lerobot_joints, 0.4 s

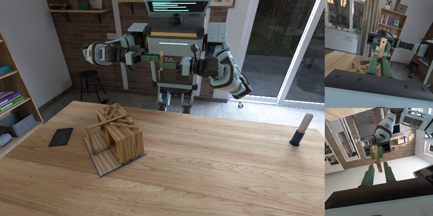R joints 97 47 -73 108 -22 32 -69, 463 -26 1236, 1 100 0, -100 1 -1, 27. L joints 67 29 -35 107 114 -52 -41, 464 5 1207, -1 -100 0, -100 1 0, 12. Torso joints 473. Base. Camera 1213 162 1468, -82 -18 -54, -21 98 0
{"right_j1.pos": 97.3, "right_j2.pos": 47.4, "right_j3.pos": -72.8, "right_j4.pos": 107.9, "right_j5.pos": -22.0, "right_j6.pos": 32.4, "right_j7.pos": -68.8, "right_grip.pos": 25, "left_j1.pos": 67.4, "left_j2.pos": 28.6, "left_j3.pos": -35.2, "left_j4.pos": 107.1, "left_j5.pos": 113.6, "left_j6.pos": -51.6, "left_j7.pos": -40.7, "left_grip.pos": 11, "t1.pos": 473.1, "forward.pos": 0.0, "left.pos": 0.0, "turn_left.pos": 0.0}

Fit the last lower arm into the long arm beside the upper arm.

{"right_j1.pos": 97.6, "right_j2.pos": 45.4, "right_j3.pos": -73.4, "right_j4.pos": 107.6, "right_j5.pos": -22.7, "right_j6.pos": 30.6, "right_j7.pos": -68.0, "right_grip.pos": 20, "left_j1.pos": 67.4, "left_j2.pos": 28.6, "left_j3.pos": -35.2, "left_j4.pos": 107.1, "left_j5.pos": 113.6, "left_j6.pos": -51.6, "left_j7.pos": -40.7, "left_grip.pos": 8, "t1.pos": 473.1, "forward.pos": 0.0, "left.pos": 0.0, "turn_left.pos": 0.0}
